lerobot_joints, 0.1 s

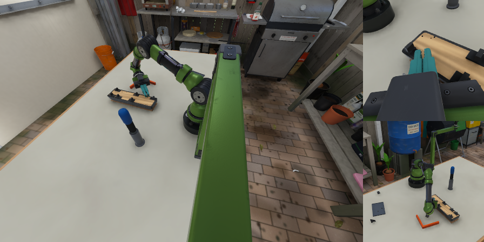R joints 20 64 -15 71 -38 158 120, 337 -97 61, -59 73 -35, 77 63 0, 5. Camera -3 427 540, 14 -60 -78, -97 -23 0
{"j1.pos": 20.0, "j2.pos": 64.3, "j3.pos": -15.0, "j4.pos": 70.5, "j5.pos": -38.3, "j6.pos": 158.2, "j7.pos": 120.5, "grip.pos": 6}

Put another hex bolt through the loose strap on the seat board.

{"j1.pos": 20.6, "j2.pos": 63.8, "j3.pos": -14.0, "j4.pos": 70.8, "j5.pos": -38.4, "j6.pos": 157.7, "j7.pos": 121.6, "grip.pos": 0}
